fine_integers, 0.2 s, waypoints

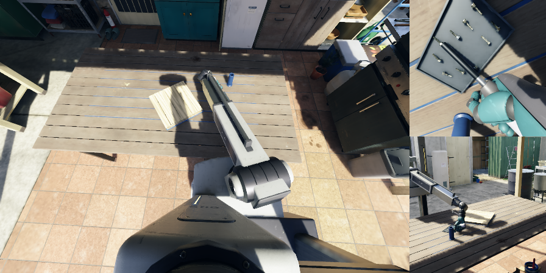R 773 57 31, 42 -86 -29, 5 34 -94, 0, tips 34 65 102, 18 32 74, 5 29 74, -8 26 69, -20 27 70. Base. Camera 10 174 884, 36 1 -93, 3 -100 0
77307,5696,3082,-2874,22373,-15957,0,3437,6541,10188,1834,3220,7430,527,2896,7422,-815,2595,6879,-1960,2710,7041,0,0,0

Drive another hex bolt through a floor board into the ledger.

77077,5544,3054,-2799,22319,-15926,0,3297,6866,10009,1884,3163,7319,526,2886,7458,-908,2885,5297,-1748,2621,5037,1,-9,0
